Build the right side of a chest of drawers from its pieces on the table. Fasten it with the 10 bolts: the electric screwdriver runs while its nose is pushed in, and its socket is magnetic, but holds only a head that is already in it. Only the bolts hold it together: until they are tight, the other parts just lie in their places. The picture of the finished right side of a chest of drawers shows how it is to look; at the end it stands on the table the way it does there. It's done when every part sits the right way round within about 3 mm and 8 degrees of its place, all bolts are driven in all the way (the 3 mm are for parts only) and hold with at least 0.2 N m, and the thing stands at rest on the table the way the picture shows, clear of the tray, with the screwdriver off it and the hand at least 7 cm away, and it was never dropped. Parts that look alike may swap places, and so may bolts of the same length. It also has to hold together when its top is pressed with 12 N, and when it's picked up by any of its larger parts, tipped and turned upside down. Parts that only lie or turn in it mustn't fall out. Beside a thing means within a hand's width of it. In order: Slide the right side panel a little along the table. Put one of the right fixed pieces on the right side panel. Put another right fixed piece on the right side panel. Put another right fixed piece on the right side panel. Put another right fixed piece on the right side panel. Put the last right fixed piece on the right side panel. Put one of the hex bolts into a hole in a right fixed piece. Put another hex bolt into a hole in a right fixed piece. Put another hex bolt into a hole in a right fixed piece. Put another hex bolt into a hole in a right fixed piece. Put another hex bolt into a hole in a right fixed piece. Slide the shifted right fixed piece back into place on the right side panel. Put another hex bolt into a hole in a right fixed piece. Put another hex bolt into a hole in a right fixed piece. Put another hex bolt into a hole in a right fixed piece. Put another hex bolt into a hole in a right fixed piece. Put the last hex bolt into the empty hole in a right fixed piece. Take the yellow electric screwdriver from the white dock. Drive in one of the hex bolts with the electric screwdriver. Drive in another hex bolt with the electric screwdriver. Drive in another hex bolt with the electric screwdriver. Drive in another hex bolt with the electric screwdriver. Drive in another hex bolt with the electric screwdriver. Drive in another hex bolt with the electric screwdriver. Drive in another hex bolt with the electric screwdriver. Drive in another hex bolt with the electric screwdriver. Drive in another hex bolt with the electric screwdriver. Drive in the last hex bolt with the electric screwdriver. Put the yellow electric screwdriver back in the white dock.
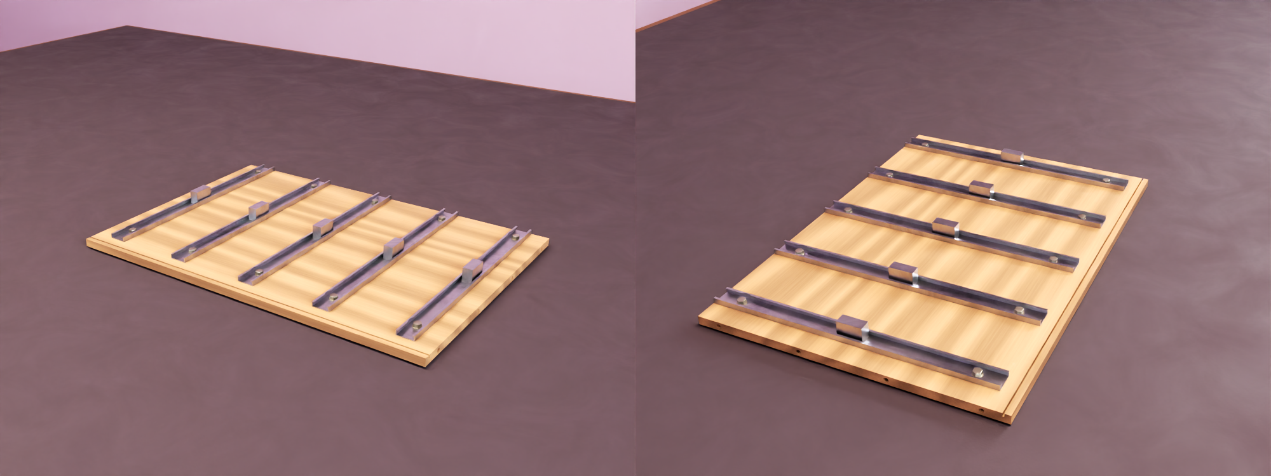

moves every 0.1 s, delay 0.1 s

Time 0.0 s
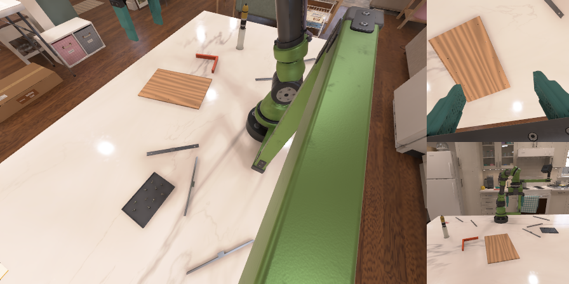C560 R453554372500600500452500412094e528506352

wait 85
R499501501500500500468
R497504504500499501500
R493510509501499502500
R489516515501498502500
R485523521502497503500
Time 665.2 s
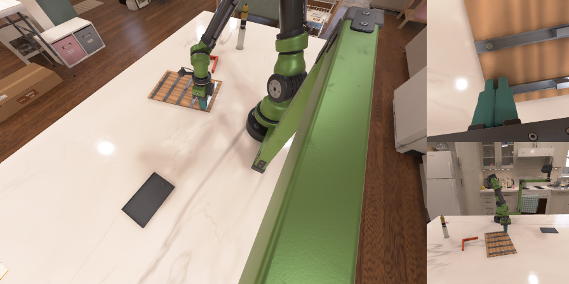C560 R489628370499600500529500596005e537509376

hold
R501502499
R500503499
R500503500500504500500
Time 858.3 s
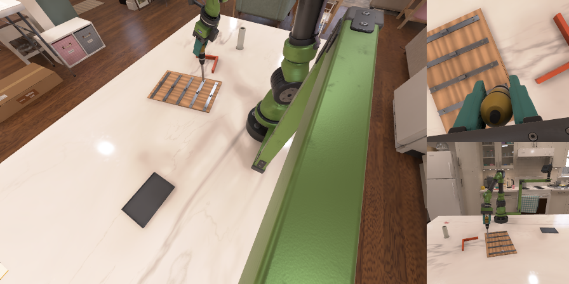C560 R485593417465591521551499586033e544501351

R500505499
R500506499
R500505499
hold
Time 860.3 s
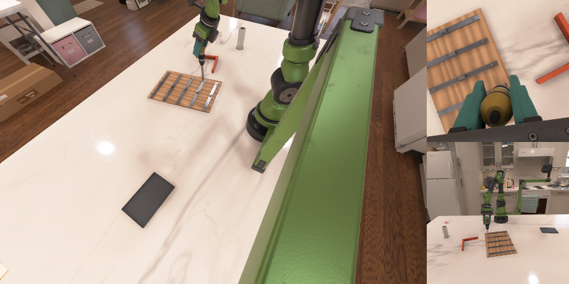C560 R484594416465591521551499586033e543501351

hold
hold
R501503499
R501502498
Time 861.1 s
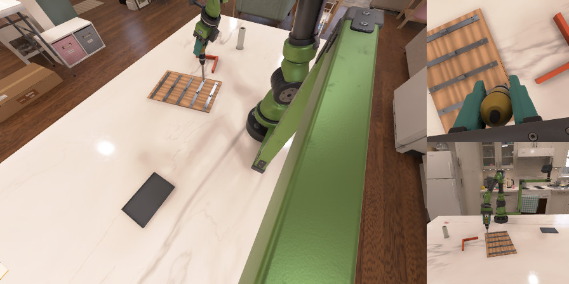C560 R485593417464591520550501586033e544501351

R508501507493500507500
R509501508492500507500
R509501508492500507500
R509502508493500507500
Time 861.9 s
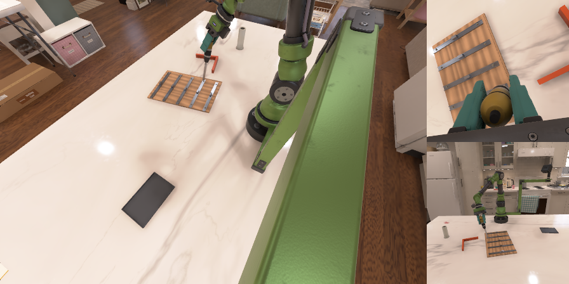C560 R492594424446584503548527584033e539503358

R509503508492500507500
R508503508493500507500
R508503508494500506500
R508501507495501505500
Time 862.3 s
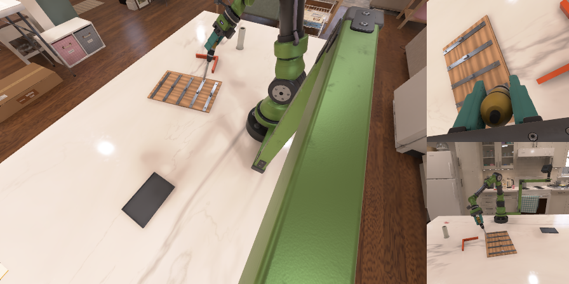C560 R496595427438578494544541580033e534506366

R506498506496501503500
R503494503499500501500
R501491499502499498500
R497488494505499495500
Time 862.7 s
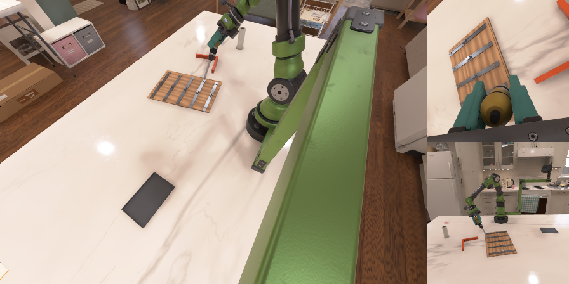C560 R499594429434575491542546578033e534507369

R493488489508500492500
R491489485510500490500
R489491484511500489500
R489493484511500489500
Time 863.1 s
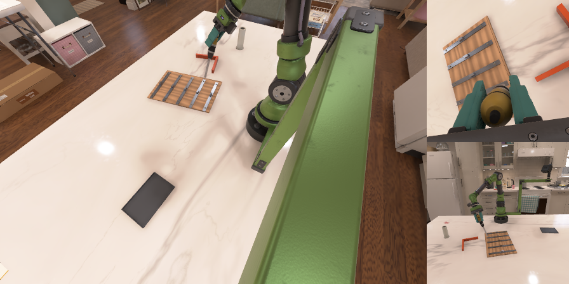C560 R496590425443582499546533582033e540503360

R488496482511500489500
R488499483510500489500
R488500485509500490500
R491500489507501493500
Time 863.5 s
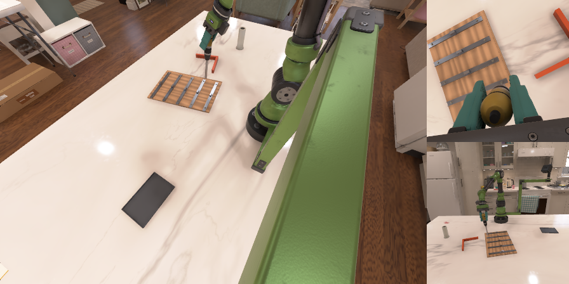C560 R491589418457589513550511586033e550501351

R493500492505501496500
R496500496
R498500498501500499500
R500500500500500499500
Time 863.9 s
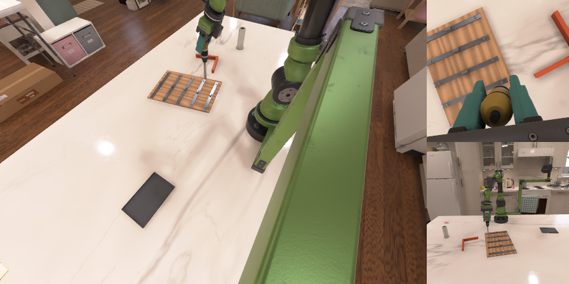C560 R488589414464591520551501586033e552500350

hold
hold
hold
hold
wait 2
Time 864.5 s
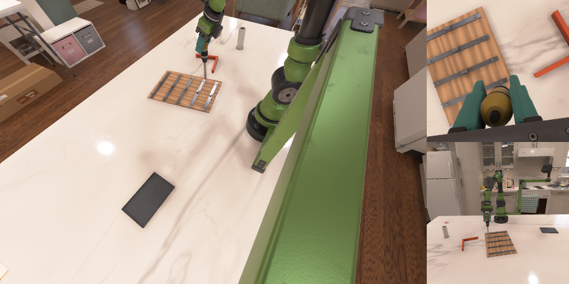C560 R488589414465591521551500586033e552500350

hold
hold
R500499500
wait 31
R500500500
R498502500
R496504501
R494505502
R494506503
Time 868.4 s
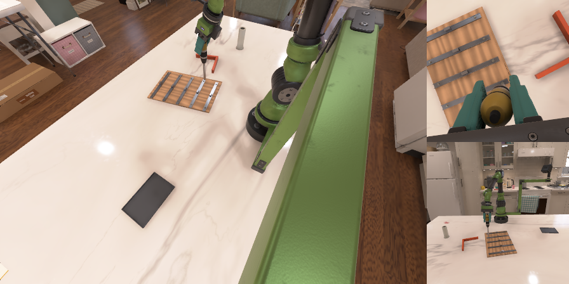C560 R487591415465591521551500586033e550500350

R496505502
R499503500
R500502499
R500502499
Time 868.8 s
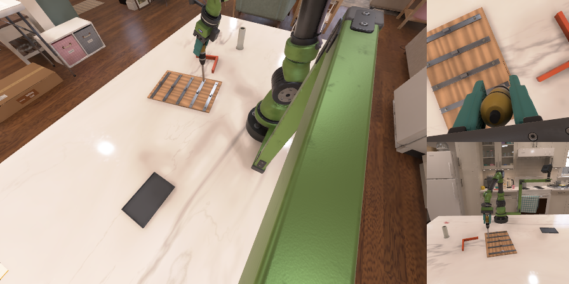C560 R485593415465591521551500586033e547501351

R500503500
hold
R500503500
hold
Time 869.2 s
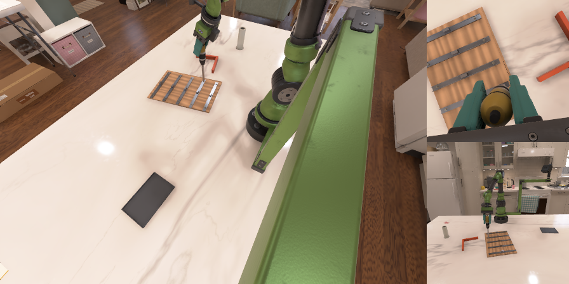C560 R485593415465591520551500586033e546501351

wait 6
R500502500
R500501500
hold
R499501500
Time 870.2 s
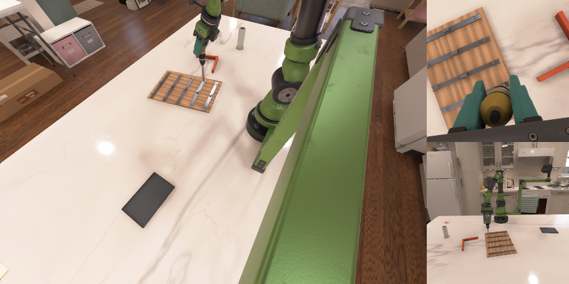C560 R485593415465591520551500586033e546501351

hold
R499501499
R500501498
R500501497
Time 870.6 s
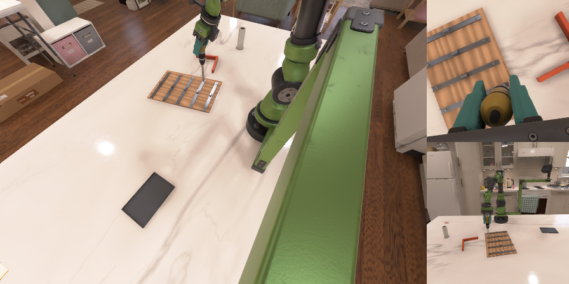C560 R485593415465591521551500586033e546501351

R501501498500500500500
hold
R502501500
hold
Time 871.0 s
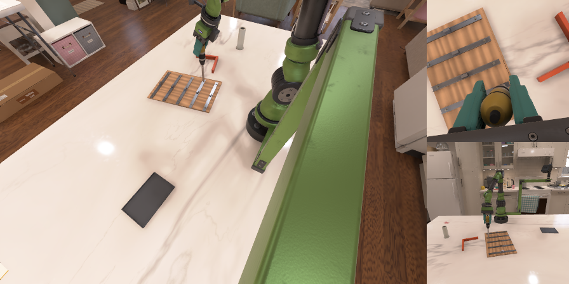C560 R485592415465591521551500586033e547501351

R501501501
hold
R500499502
R499499502
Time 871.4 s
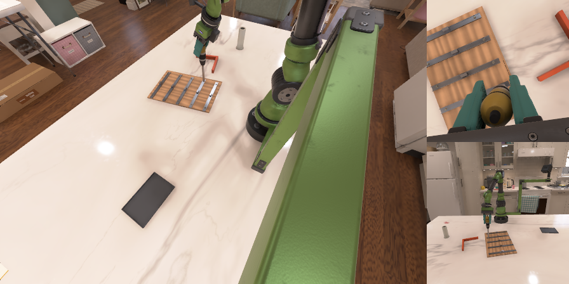C560 R485593415465591520551500586033e547501351

hold
R499499501
R499499500
R498499500
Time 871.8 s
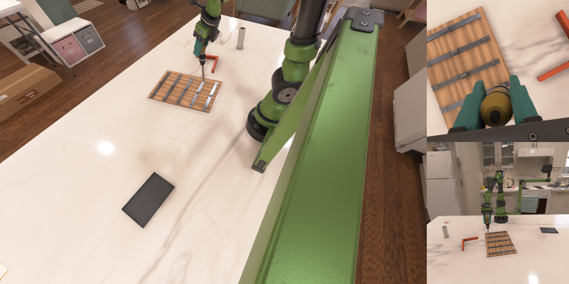C560 R485593415465592520551500586033e546501351

R499499500
hold
R500499500
R501499500
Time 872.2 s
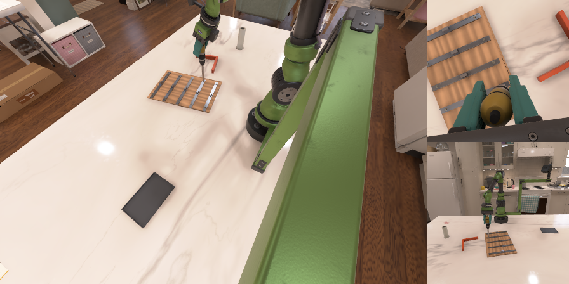C560 R485593415466592520551500586033e546501351

R501500500
hold
hold
hold
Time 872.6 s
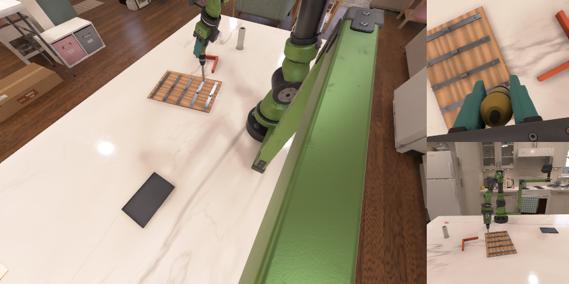C560 R485593415465591520551500586033e546501351

hold
hold
hold
hold
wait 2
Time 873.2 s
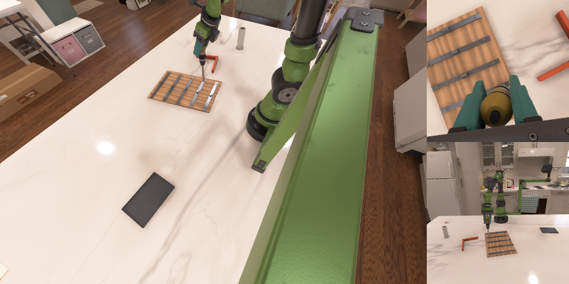C560 R485593415465591520551500586033e546501351

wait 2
R499500501
hold
R498500500
hold
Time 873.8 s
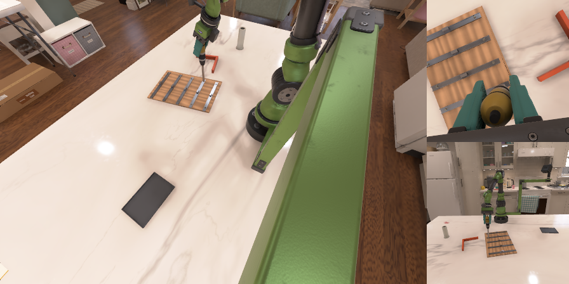C560 R485593415466592520551500586033e546501351

R499499499
R501499499
R501500499
R502500499
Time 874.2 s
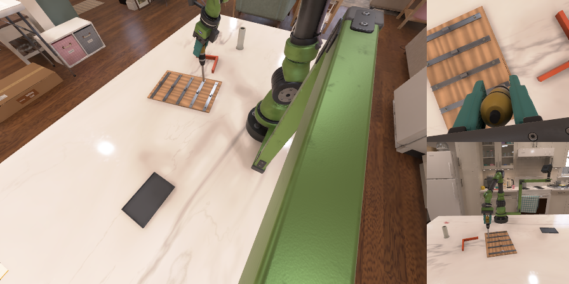C560 R485593415465591521551500586033e546501351

R502500500
R502500501
R502501502
R501501502
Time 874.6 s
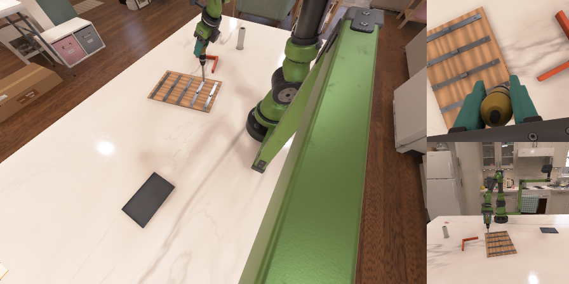C560 R485593415464591521551500586033e547501351

R500501502
R499501502
R499501502
R498501501
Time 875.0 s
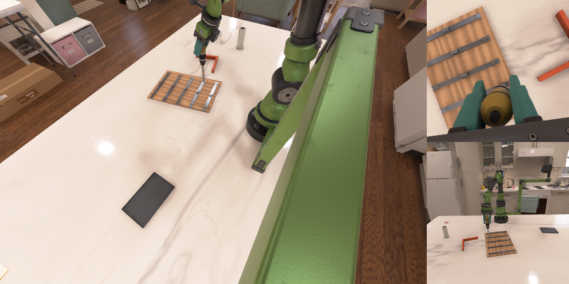C560 R485593415465591520551501586033e546501351

R498500500
R498500498
R499500498
R500500499
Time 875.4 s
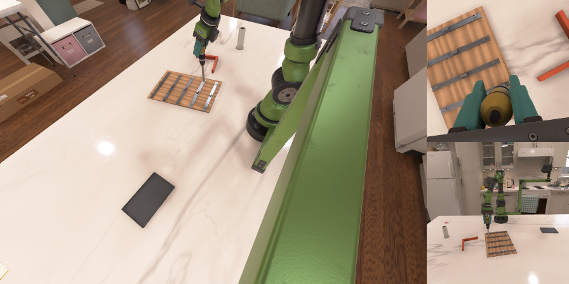C560 R485593415466592521551500586033e546501351

R501500499
R501501500
hold
hold
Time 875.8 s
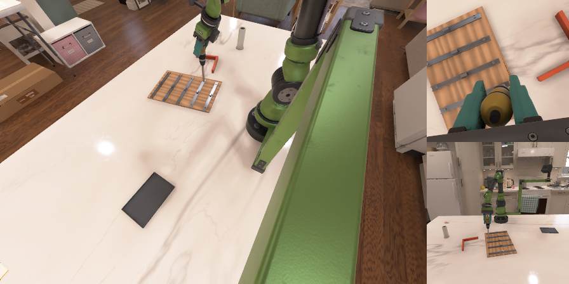C560 R485593415465591521551500586033e547501351

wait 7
R501502500
R501504500
R501505500
R500506500
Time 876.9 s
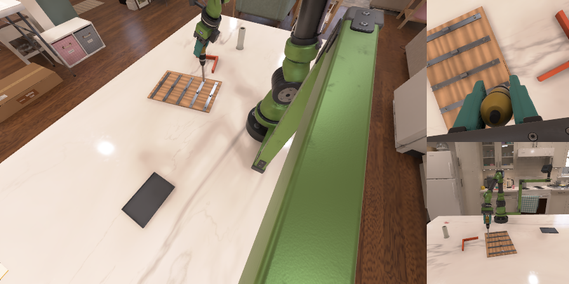C560 R485593415464591521551500586033e547501351

R500506500
R500506500
hold
hold
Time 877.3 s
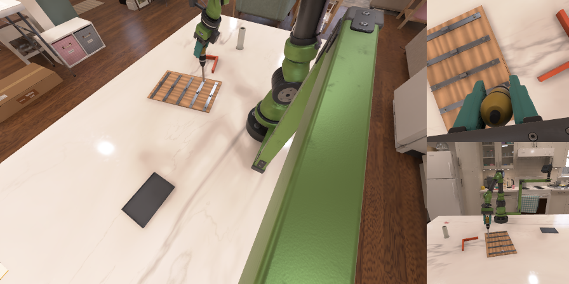C560 R485594415465591520551500586033e546501351

R501506500
hold
R500506500
hold
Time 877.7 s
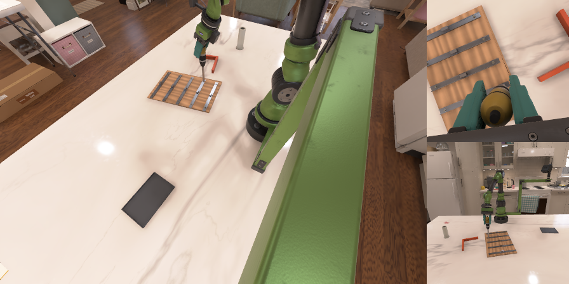C560 R485594415465591520551501586033e546501351

R500506500
hold
hold
R500506500
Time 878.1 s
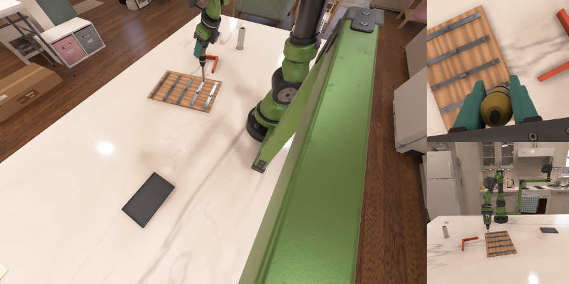C560 R485595415465591520551500586033e545501351

hold
hold
hold
hold
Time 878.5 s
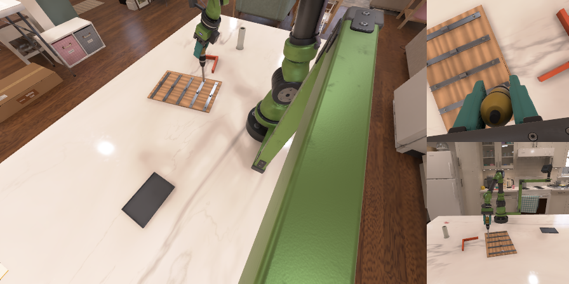C560 R485595415465591520551500586033e545501351

hold
hold
hold
hold
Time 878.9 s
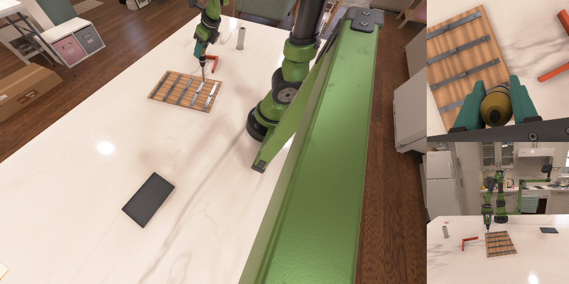C560 R485595415465591520550500587033e545501351

hold
hold
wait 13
R500505499
R501504500
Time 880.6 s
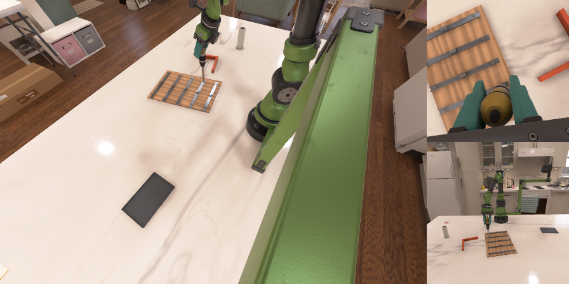C560 R485595415465591520551500586033e545501351

R501502501500500501500
R502501502498500502500
R503500504496500503500
R505501506495500505500
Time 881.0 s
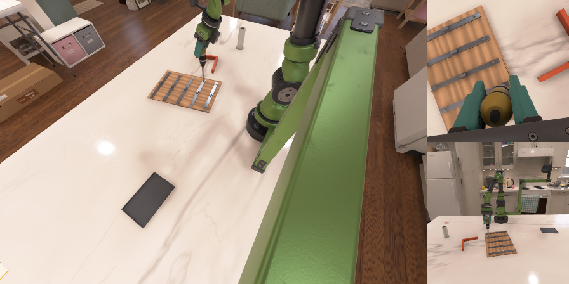C560 R486594416463591518550503586033e545501352

R508502507494500506500
R509503507493500507500
R509503507493500507500
R509503507493500507500
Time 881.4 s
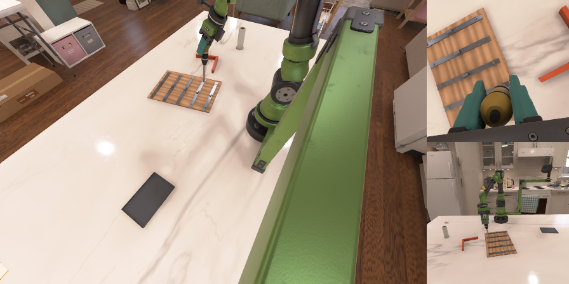C560 R489594419456589511550514586033e544502354

R509503508492500507500
R509503509492500507500
R508504509492500507500
R508505509492500507500
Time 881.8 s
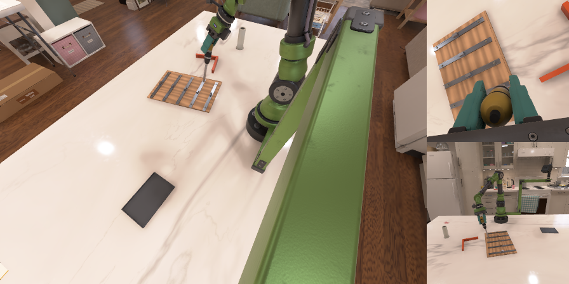C560 R493595422446584502547528584033e540503359

R508506509492500507500
R508506508493500507500
R508505507494500506500
R507502506495500505500
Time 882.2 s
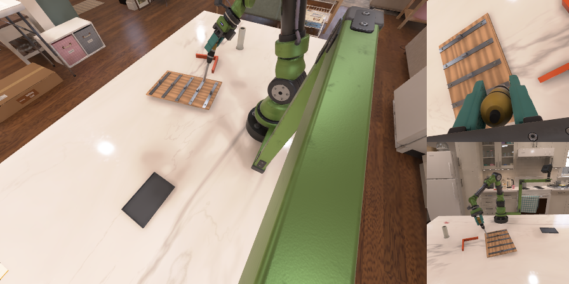C560 R496596426438578494544542580033e536506367

R506500505496500503500
R502496503499500500500
R497491501502499497500
R488485498505499496500
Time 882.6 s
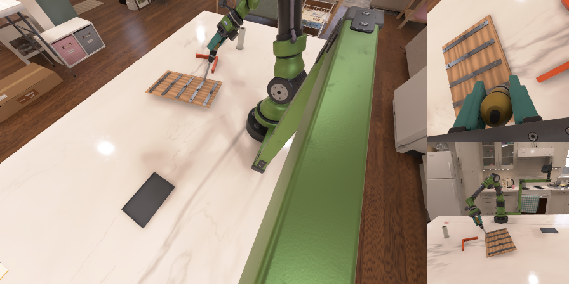C560 R498597428435575490542547578033e535508371

R479482494506498495500
R474483492508498493500
R472486490509498492500
R471491488510498492500
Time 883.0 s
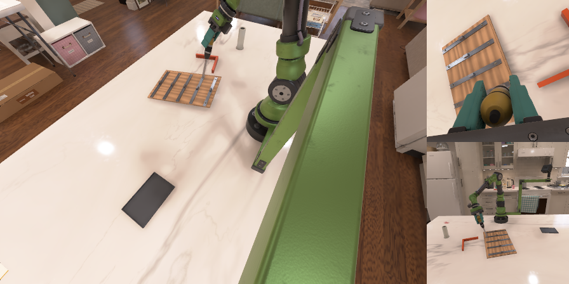C560 R491591426445583498544531584033e537504362

R471495487510498491500
R473498488509498491500
R477501490509499492500
R482501492507499494500
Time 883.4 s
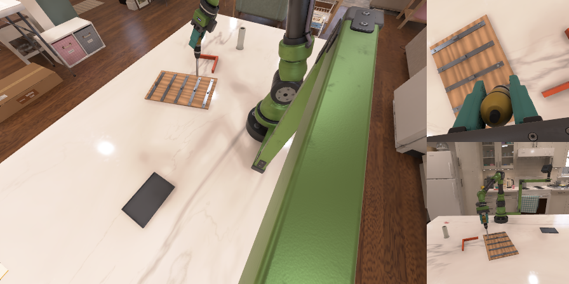C560 R478589421458590511545509589033e537503354

R487500495505499496500
R493500497503500498500
R498500499501500499500
R500500500
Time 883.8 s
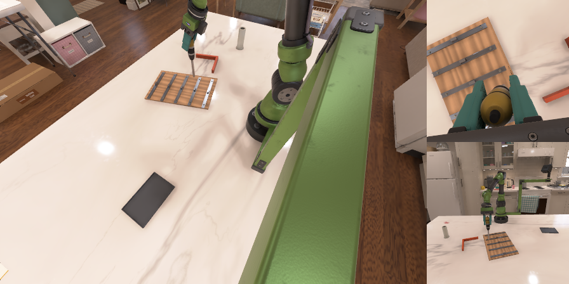C560 R473589419463591517544501590033e536503353

hold
hold
hold
hold
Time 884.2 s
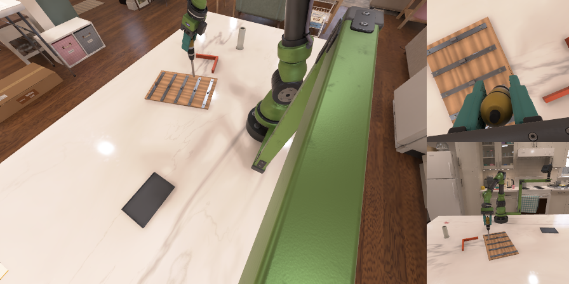C560 R473589419463591517544501590033e535503353

hold
hold
hold
hold
hold
hold
hold
R500499500
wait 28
R498500500
R495501501
R491501503
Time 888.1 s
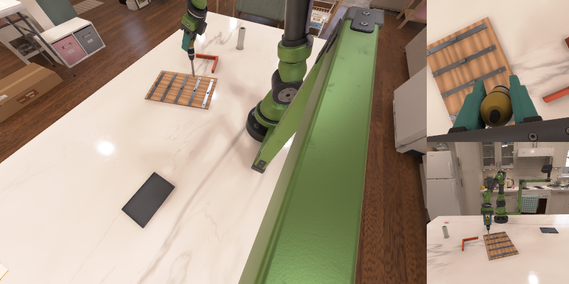C560 R472590419463591517544501590033e534504353

R487501505
R485502506
R486502507
R488502506
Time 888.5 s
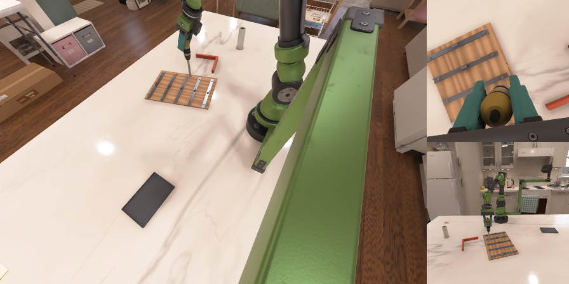C560 R467590421463591517544501590033e530505354

R490502504
R494503503
R498504502
R500504501
